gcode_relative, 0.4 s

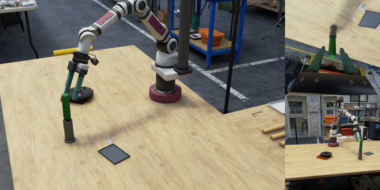R 534 196 971, 39 14 -91, -35 94 -1, 50. Camera 764 1471 1605, -35 -82 -45, -92 40 -1

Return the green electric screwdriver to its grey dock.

G91 G1 X-7.1 Y-1.8 Z15.6
